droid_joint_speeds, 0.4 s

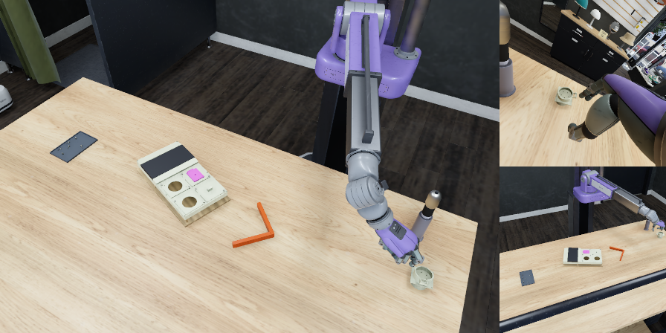R joints -19 83 260 41 -72 -69, 729 367 124, -12 10 -99, 17 98 8, 58, tips 16 12 122, 23 83 123, 6 88 123, -8 31 76, -18 32 68. Torso joints 660. Base. Camera 1427 284 1021, -63 -33 -71, -47 88 1

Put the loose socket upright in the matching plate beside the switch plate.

[-0.19, 0.03, 0.063, -0.16, -0.10, -0.34, 0.37, -0.002, -0.024, 0.002, 0.002, 0.014, -0.001, 0.000, 0.003, 0.000, 0.001, 0.002, 0.007, -0.002, 0.003, 0.006, 0.000, 0.000, 0.000, 0.000]
